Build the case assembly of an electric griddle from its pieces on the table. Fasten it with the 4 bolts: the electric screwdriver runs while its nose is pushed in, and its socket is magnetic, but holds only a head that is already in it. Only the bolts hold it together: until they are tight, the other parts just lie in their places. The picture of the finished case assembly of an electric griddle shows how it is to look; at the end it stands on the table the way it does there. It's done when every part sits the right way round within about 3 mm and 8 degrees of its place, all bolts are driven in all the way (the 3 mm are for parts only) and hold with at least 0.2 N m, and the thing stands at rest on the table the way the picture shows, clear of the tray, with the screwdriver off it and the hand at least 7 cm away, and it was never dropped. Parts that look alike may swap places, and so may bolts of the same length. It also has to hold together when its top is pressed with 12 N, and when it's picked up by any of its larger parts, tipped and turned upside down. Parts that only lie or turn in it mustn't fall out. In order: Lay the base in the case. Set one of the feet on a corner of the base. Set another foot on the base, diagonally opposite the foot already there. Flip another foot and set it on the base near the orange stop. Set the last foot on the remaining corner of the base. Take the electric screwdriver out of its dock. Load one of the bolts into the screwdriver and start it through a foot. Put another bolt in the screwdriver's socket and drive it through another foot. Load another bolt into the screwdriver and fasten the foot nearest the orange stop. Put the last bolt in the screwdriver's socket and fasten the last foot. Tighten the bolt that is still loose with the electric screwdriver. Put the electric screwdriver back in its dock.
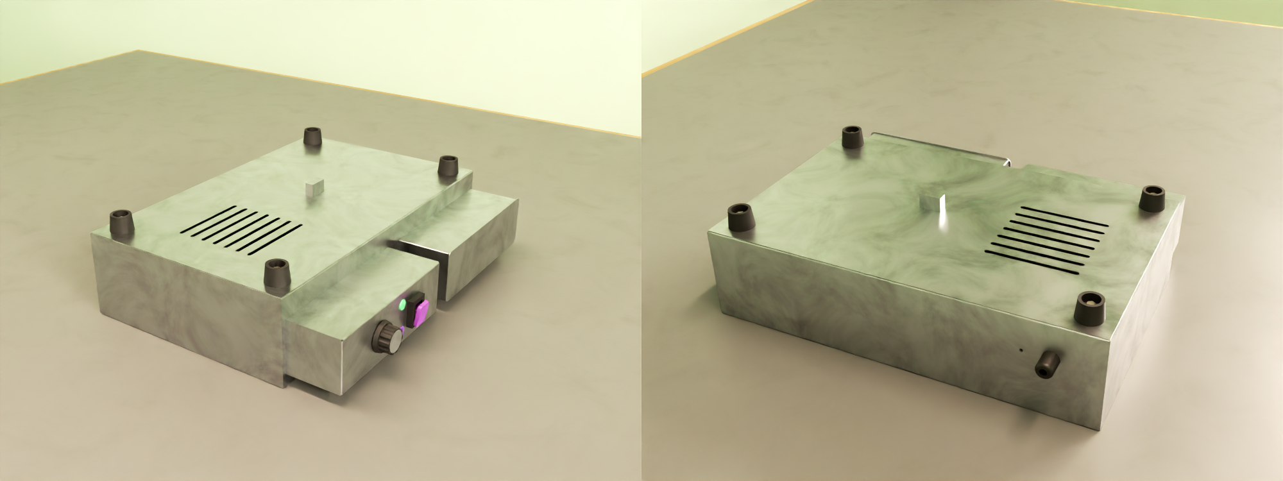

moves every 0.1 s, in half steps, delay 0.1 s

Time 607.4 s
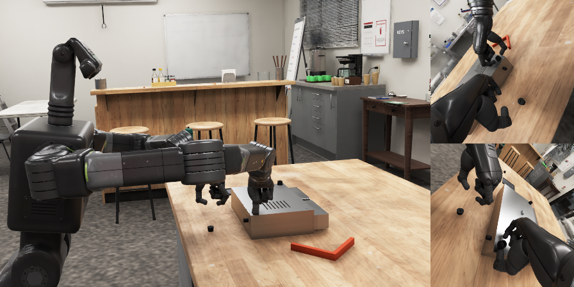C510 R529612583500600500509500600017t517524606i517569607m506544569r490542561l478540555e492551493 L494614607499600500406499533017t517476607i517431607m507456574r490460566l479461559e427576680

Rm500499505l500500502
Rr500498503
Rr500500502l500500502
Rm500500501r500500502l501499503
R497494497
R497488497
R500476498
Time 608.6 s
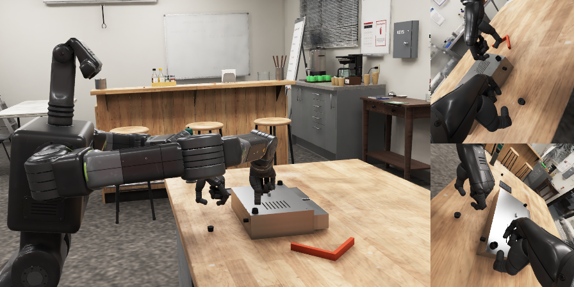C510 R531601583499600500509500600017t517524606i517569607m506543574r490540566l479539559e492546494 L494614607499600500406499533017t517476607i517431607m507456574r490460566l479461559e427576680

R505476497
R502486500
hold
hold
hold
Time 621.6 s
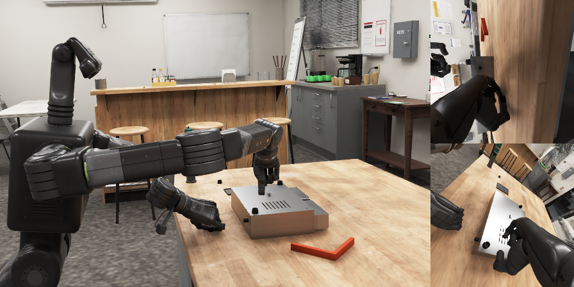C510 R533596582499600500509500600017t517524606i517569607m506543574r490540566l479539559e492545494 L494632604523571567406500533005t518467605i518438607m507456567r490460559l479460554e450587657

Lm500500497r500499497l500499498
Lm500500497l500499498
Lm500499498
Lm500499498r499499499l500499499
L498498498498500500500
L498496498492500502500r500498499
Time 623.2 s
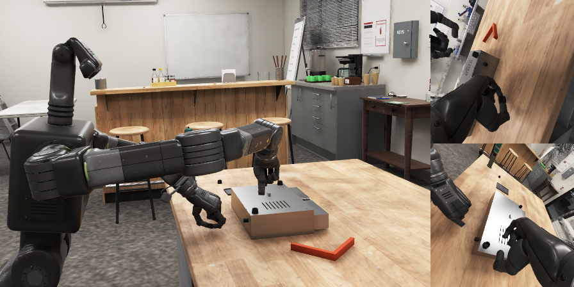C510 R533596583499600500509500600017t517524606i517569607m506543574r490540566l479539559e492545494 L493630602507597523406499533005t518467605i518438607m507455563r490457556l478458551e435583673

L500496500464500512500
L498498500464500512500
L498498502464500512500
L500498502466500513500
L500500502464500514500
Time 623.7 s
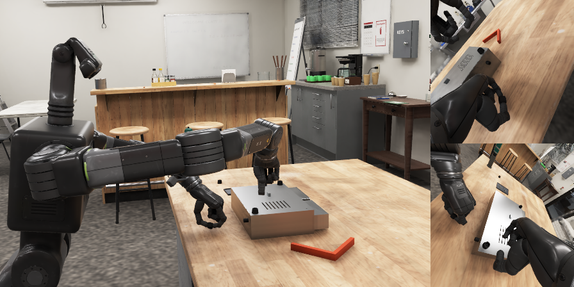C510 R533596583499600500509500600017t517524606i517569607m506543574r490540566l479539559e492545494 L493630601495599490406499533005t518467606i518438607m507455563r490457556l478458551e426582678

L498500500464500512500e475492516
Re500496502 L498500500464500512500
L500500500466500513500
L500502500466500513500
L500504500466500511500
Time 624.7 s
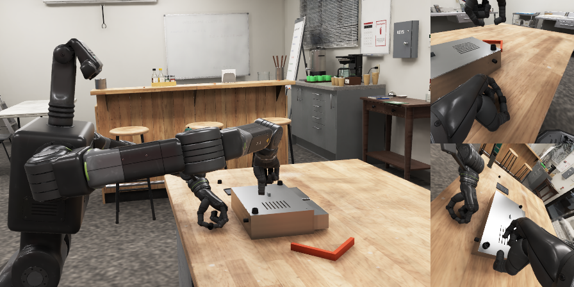C510 R533596583499600500509500600017t517524606i517569607m506543574r490540566l479539559e492545494 L492630599479579442406499534005t518467606i518438607m507455563r490457556l478458551e417584682

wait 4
L500498498
L500500500
L500502500
L498504498
hold
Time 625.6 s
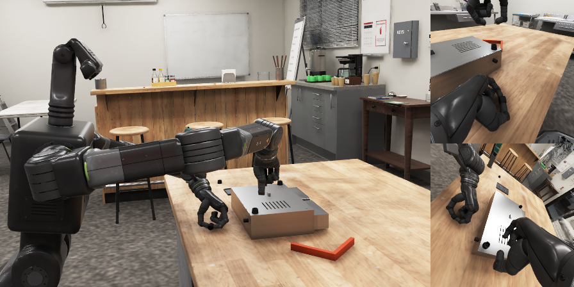C510 R533596583499600500509500600017t517524606i517569607m506543574r490540566l479539559e492545494 L492631599478579442406499534005t518467606i518438607m507455563r490457556l478458551e417584681

L500504498
L500504498
L500504498
L498498498
hold
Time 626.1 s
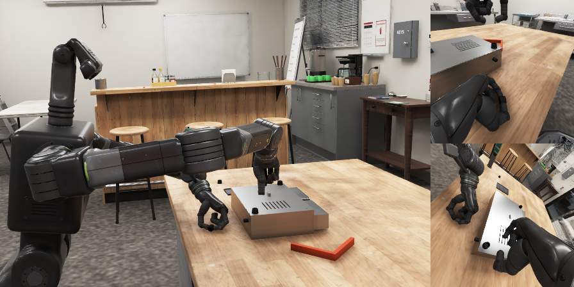C510 R533596583499600500509500600017t517524606i517569607m506543574r490540566l479539559e492545494 L492632599479579442406499534005t518467606i518438607m507455563r490457556l479458551e417584681

hold
hold
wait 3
Lt500494497
Lt500497499i500503499
Lt501500500i500501500
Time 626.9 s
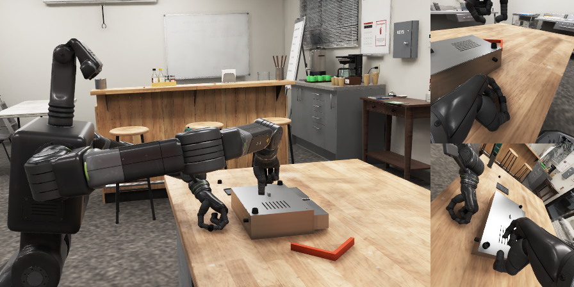C510 R533596583499600500509500600017t517524606i517569607m506543574r490540566l479539559e492545494 L492631599478579442406499534005t518467606i518438607m507455563r490457556l478458551e417584681

Lt500501500i500499500
Lt500502500i500498499
Lt500502500i500498500
Lt500503500i500497500
Lt499505500i499495500m500501504r500500503l500502502
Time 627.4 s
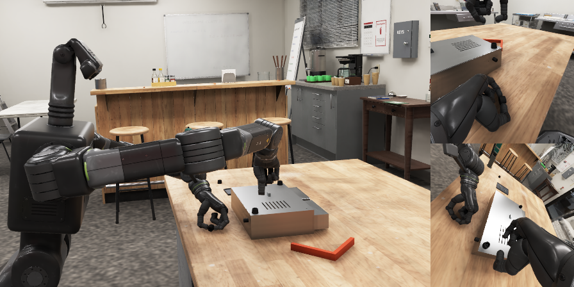C510 R533596583499600500509500600017t517524606i517569607m506543574r490540566l479539559e492545494 L492631599478579442406499534010t518470606i518435608m507455563r490457556l478458551e417584681

Lt499505501m500501506r500501504l501503504
Lt499503500m500500506r500502507l500502507
Lm500500506l500501506
L500498498m500500505r499500504l500500505
Lm500500504r499500504l500500506
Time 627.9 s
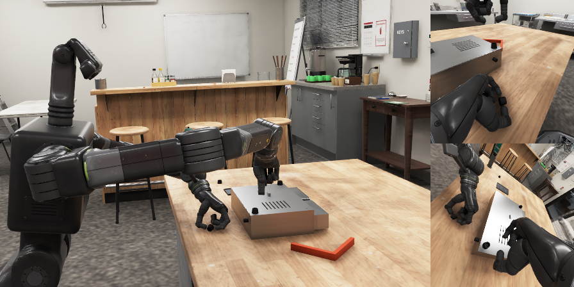C510 R533596583499600500509500600017t517524606i517569607m506543574r490540566l479539559e492545494 L492631599479579442406499533016t517475606i517431607m507456571r490459563l479461558e417584681

L500498498502500500500l500499505
L500498498507500496500r500501501l500499504
L497498497515500495500
L497496497525500491500l500499502
L497496497532500489500l500500497
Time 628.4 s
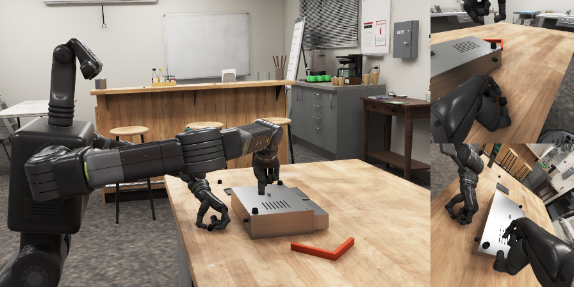C510 R533597583499600500509500600017t517524606i517569607m506543574r490540566l479539559e492545494 L492632600481583448406499533016t517475606i517431607m507456574r490460566l479461564e418583682

L497494497536500486500l500500496
L497496497536500486500l501501497
L497494497536500486500l500500499
L497496497536500486500l500500499
L497496497536500486500
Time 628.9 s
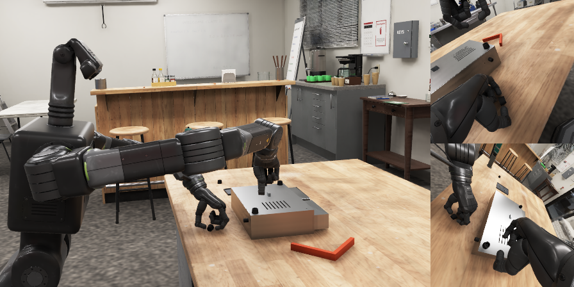C510 R533596583499600500509500600017t517524606i517569607m506543574r490540566l479539559e492545494 L492632601492598479406499533016t517475606i517431607m507456574r490460566l478461560e423582680

L497498495534500489500
L497496495536500488500
L497496495536502486500
L497496497536502486500
L499498496536500486500e541502473
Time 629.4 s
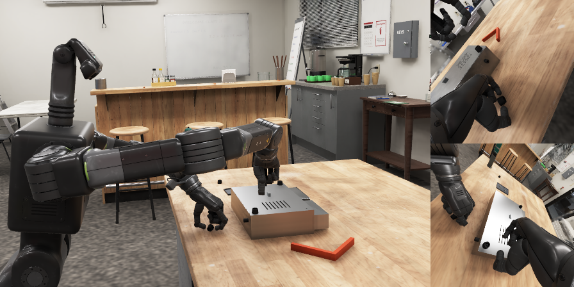C510 R533596583499600500509500600017t517524606i517569607m506543574r490540566l479539559e492545494 L492632602503599510406500533016t517475606i517431607m507456574r490460566l478461560e431584675

L499498496536500488500
L499496494536500488500
L497498495536500486500
L497498495536500486500
L497498497536500486500
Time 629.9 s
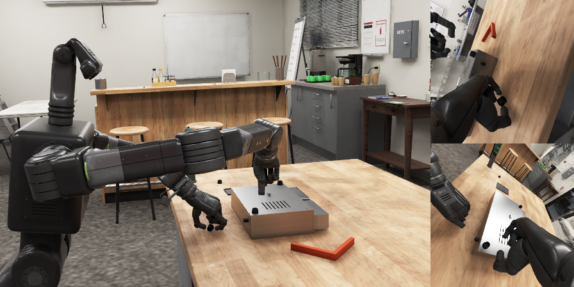C510 R533597583499600500509500600017t517524606i517569607m506543574r490540566l479539559e492545494 L493632602514591540406500533016t517475606i517431607m507456574r490460566l478461560e441585667

L499498496536500488500
L499500496536500488500
L497500497532500489500
L498500498527500490500
L498498500517500492500
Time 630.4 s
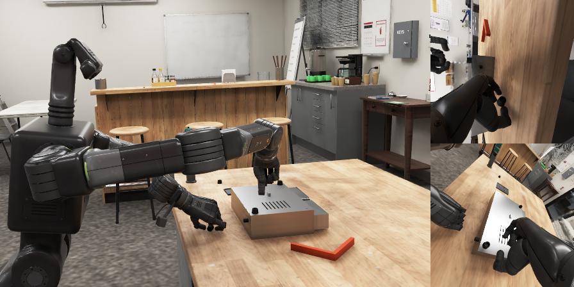C510 R533597582499600500509500600017t517524606i517569607m506543574r490540566l479539559e492545494 L493632603522575562406500533016t517475606i517431607m507456574r490460566l478461560e449588658

hold
L498498498502500500500
hold
hold
hold
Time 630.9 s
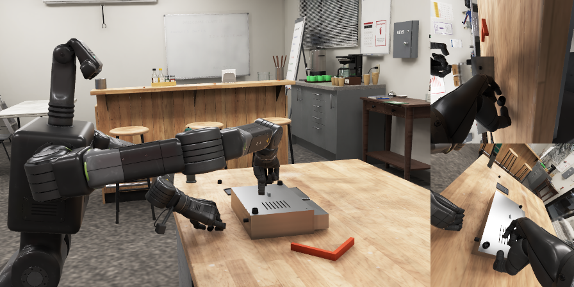C510 R533596582499600500509500600017t517524606i517569607m506543574r490540566l479539559e492545494 L493632603523571566406500533016t517475606i517431607m507456574r490460566l478461560e450588657

hold
Lt501494500i501506500
Lt501490500i501510500
Lt500498499i500501499r500500499
Lt500497498i500502498m500500497r500500497l501500498
Lt501496498i501503498
Lt501496499m500500497r500500497l501500497
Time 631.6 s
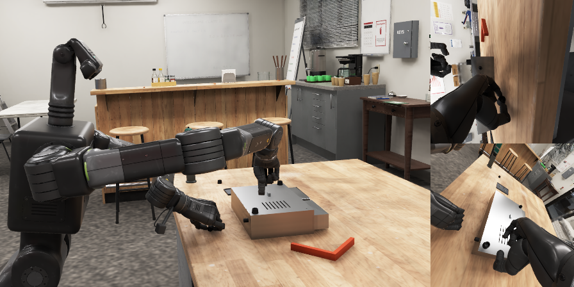C510 R533596582499600500509500600017t517524606i517569607m506543574r490540566l479539559e492545494 L493632603523571566406500533006t518468605i518437606m507456572r490460564l479461558e450588657

Lt500496499i500504499m500500497r500500497
Lt500495498i500505499m500500497r500500497l501500498
Lm500500497r500500497l501500498
Lm500500497l500500498
Lt500494498i501506498m500500497r500499497l500500498
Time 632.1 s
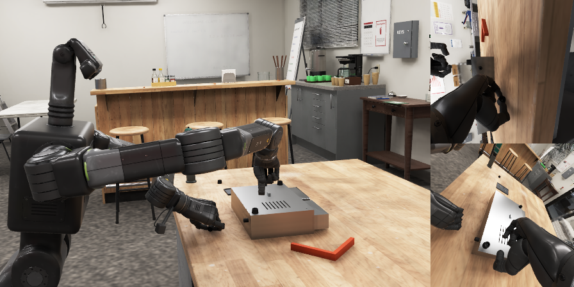C510 R533596582499600500509500600017t517524606i517569607m506543574r490540566l479539559e492545494 L493632603523571566406500533006t518468606i518437607m507456567r490461560l479461554e450588657

Lm500500497l500499498
Lm500500497r500499498l500499498
Lm500499498r500499499
Lr500499499l500499499
L498498500498500500500r500499499l500499499
L500496502491500504500r500499499l500499499e496490511
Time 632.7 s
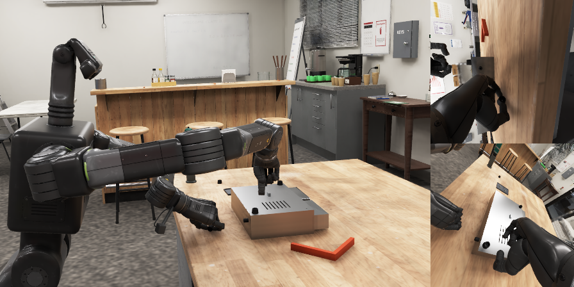C510 R533596582499600500509500600017t517524606i517569607m506543574r490540566l479539559e492545494 L493632603523572566406500533006t517468606i518437607m507455563r490459557l478459552e450588657

L500494502483500506500r499498499
L500492502473500510500
L500492502468500511500
L500490502466500513500t501494497
L498492502466500513500i501506497
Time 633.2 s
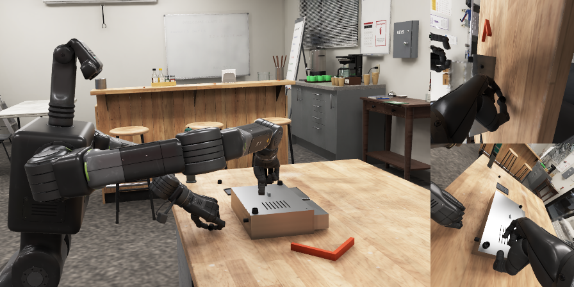C510 R533596583499600500509500600017t517524606i517569607m506543574r490540566l479539559e492545494 L493631603517584551406500533006t517468606i518438608m507455563r490457556l478458551e444586665

L498492502464500512500
L498494502464500512500
L500496500466500511500
L500496500466500513500
L500498500464500514500e465486528
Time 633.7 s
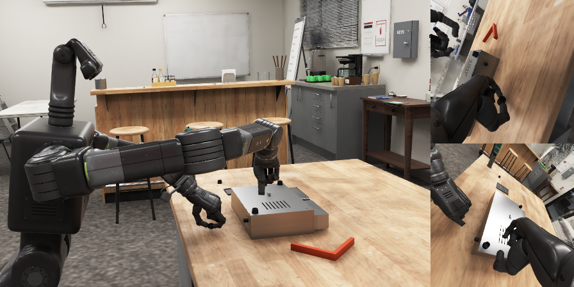C510 R533596583499600500509500600017t517524606i517569607m506543574r490540566l479539559e492545494 L493630602506598520406499533006t518468606i518438607m507455563r490457556l478458551e435584673

L500498502464500514500
L498498502464500512500
L498498500464500512500
L498498500466500511500
L500500502466500513500
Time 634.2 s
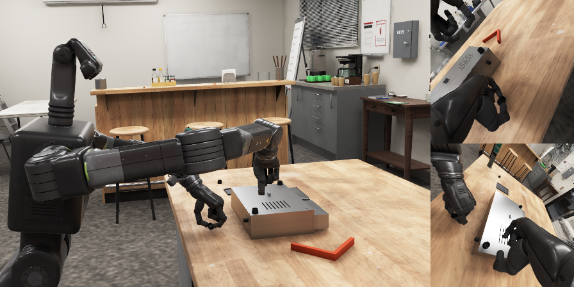C510 R533596583499600500509500600017t517524606i517569607m506543574r490540566l479539559e492545494 L493630601495599489406499534006t518468606i518438607m507455563r490457556l478458551e426582679

L500500502464500514500
L500500500464500514500
L498500498464500512500t501494498
L498502500466500511500
L500502500466498513500
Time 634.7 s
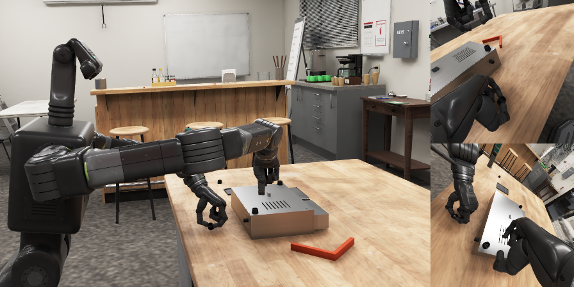C510 R533596583499600500509500600017t517524606i517569607m506543574r490540566l479539559e492545494 L492630600484590459406499534006t518468606i518438607m507455563r490457556l478458551e419582682

L500502500468498513500
L500502500473500510500
L500500500483500506500
Lt500494497
hold
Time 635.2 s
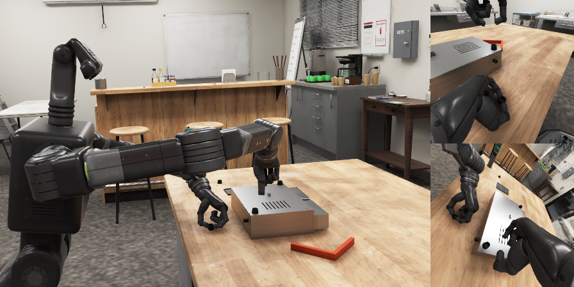C510 R533597583499600500509500600017t517524606i517569607m506543574r490540566l479539559e492545494 L492630600479579442406499533006t518468607i518438607m507455563r490457556l478458551e417584682

L497498497500500500500
hold
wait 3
L498502498
L498504498
L498504498
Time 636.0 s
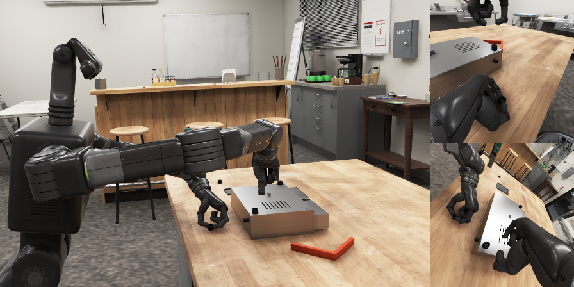C510 R533596583499600500509500600017t517524606i517569607m506543574r490540566l479539559e492545494 L492631600479579442406499533006t518468607i518438607m507455563r490457556l478458551e417584681

L500502498
L500504498
L498504498
L498496498
hold
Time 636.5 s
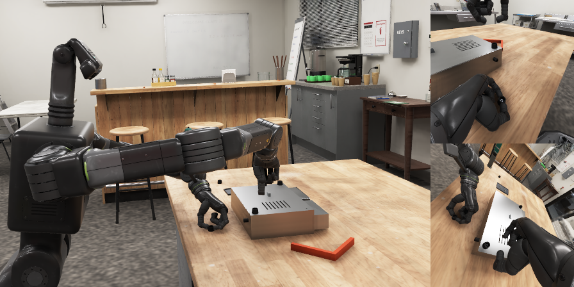C510 R533596583499600500509500600017t517524606i517569607m506543574r490540566l479539559e492545494 L492631600479579442406499533006t518467606i518438607m507455563r490457556l478458551e417585681

hold
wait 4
Lt500495498i501505498
Lt500498499i500502499
Lt500501500i500499500
hold
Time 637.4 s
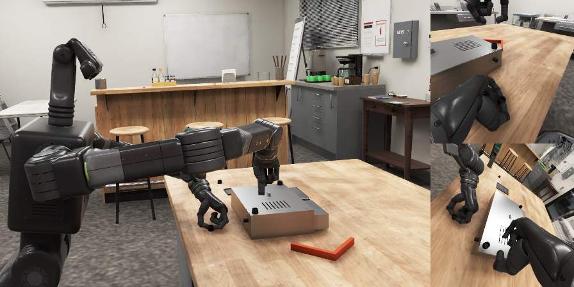C510 R533596583499600500509500600017t517524606i517569607m506543574r490540566l479539559e492545494 L492631600479579442406499533006t518468606i518438607m507455563r490457556l478458551e417585681

Lt500502501i500498500
Lt500503501i500498500
Lt500505501i499496500
Lt499506500i499495500m500501505r500502504l501502504
Lt499504499m500501506r500501504l500501503
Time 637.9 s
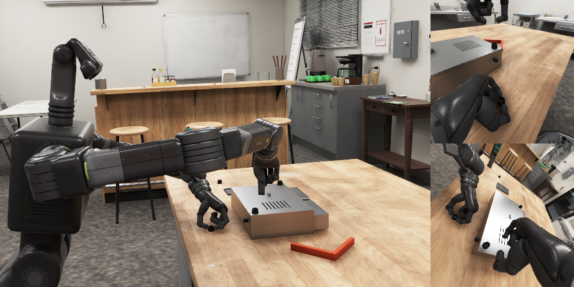C510 R533596583499600500509500600017t517524606i517569607m506543574r490540566l479539559e492545494 L492631600479579442406499533013t518472607i517434607m507455563r490457556l478458551e417585681

Lm500500506r500502506l501502505
Lm499500506r500500504l500500503
Lm499500505r500500504l500500503
Lr500500502l500500502
L497496497502500500500r500500502
